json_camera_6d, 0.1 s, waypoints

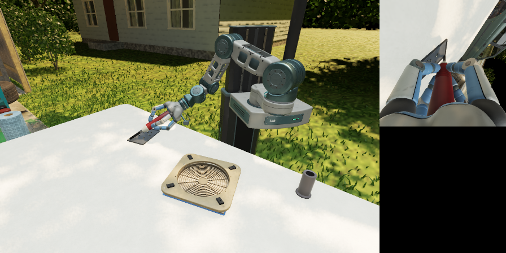R -175 -13 999, -83 56 -1, -53 -80 -30, 27, tips 0 -21 157, 24 0 156, 0 25 156, -23 0 157. Base. Camera 523, 0 -88 -47
{"arm": {"position": [-0.175, -0.013, 0.999], "rotation": [0.177, 0.242, -0.954, -0.527, -0.795, -0.299], "gripper": 0.027, "thumb": [0.000, -0.021, 0.157], "index": [0.024, 0.000, 0.156], "middle": [0.000, 0.025, 0.156], "ring": [-0.023, 0.000, 0.157]}, "base": [0.000, 0.000, 0.000]}

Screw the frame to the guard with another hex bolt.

{"arm": {"position": [-0.177, -0.015, 0.996], "rotation": [-0.308, -0.458, -0.834, -0.489, -0.676, 0.552], "gripper": 0.013, "thumb": [0.001, -0.001, 0.145], "index": [-0.015, 0.000, 0.129], "middle": [0.004, -0.013, 0.130], "ring": [0.014, 0.000, 0.132]}, "base": [0.000, 0.000, -0.001]}
